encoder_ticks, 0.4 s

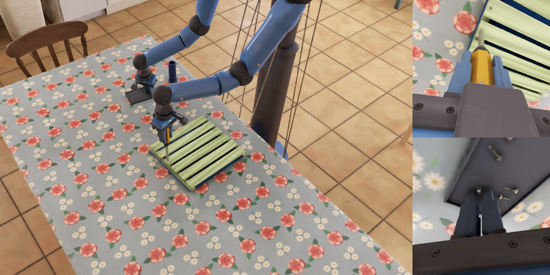R joints 16 9 61 -10 -80 133, 400 -351 18, -20 -13 -97, 55 -84 0, 10. L joints -13 26 69 0 -95 -60, 580 104 189, 0 0 -100, -96 -30 0, 29. Torso joints 826. Base. Camera 1132 1090 1414, -41 -54 -74, -81 59 2
2234,2154,2740,1933,1142,3563,10,1905,2345,2834,2047,964,1364,29,826,0,0,2048

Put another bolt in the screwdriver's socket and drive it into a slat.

2298,2091,2827,2030,1208,3474,10,1904,2345,2835,2047,962,1364,0,826,0,0,2048
